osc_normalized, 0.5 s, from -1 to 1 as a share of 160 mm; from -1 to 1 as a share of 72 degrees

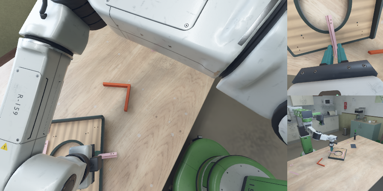R 614 225 60, 11 -14 -98, 62 -77 18, 18. Base. Head -57 63. Camera 476 142 534, 24 -38 -89, -84 -54 0

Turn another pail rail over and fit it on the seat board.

[-0.216, -0.045, -0.023, -0.346, -0.283, 0.000, 0.68, 0.000, 0.000, 0.000, 0.000, 0.000]
